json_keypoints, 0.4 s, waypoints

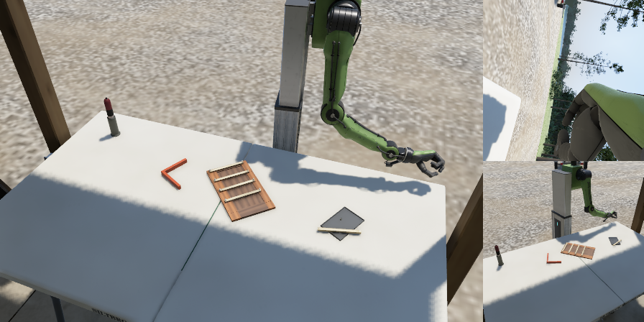R 540 -313 90, 73 -57 -38, 67 70 23, 1, tips 17 35 106, 18 59 108, 7 44 74, -10 40 66. Base. Camera 30 -1664 1197, -17 74 -65, 98 22 -1
{"arm": {"points": [452.8, -244.8, 135.5, 533.3, -320.2, 87.1, 547.6, -305.1, 92.1], "thumb": [17.3, 35.2, 106.2], "index": [18.3, 59.2, 107.7], "middle": [6.6, 44.0, 74.3], "ring": [-9.8, 40.1, 66.4]}, "base": [0.0, 0.0, 0.000]}

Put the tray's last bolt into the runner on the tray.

{"arm": {"points": [335.0, -358.0, 164.4, 410.1, -403.4, 81.8, 424.7, -391.3, 91.1], "thumb": [17.4, 35.1, 106.2], "index": [18.3, 58.6, 108.0], "middle": [6.6, 44.1, 74.4], "ring": [-9.8, 40.2, 66.7]}, "base": [-0.1, 0.0, 0.000]}
